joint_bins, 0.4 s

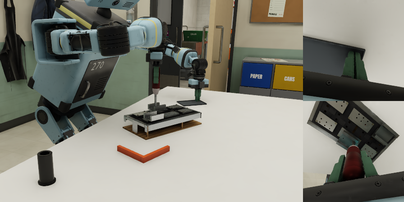R joints 121 24 -84 114 -85 96 71, 410 -56 205, 0 0 -100, 34 -94 0, 33. L joints 96 68 -85 95 -100 75 160, 483 436 15, 0 0 -100, 74 67 0, 2. Torso joints 389. Base. Camera 851 -1163 422, -37 89 -25, 92 39 2

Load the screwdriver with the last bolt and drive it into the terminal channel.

127 129 128 129 127 128 128 1 130 130 130 131 129 132 128 0 128 128 128 128
